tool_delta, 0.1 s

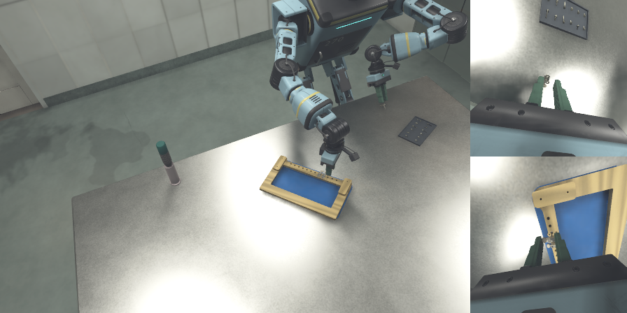R 227 1133 889, -1 100 0, -51 -1 -86, 24. L 526 1156 1283, 19 81 -56, -75 -25 -61, 20. Base. Camera 1197, -9 75 66, 99 12 0

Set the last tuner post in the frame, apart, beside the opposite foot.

R500500503500500501476 L499500502
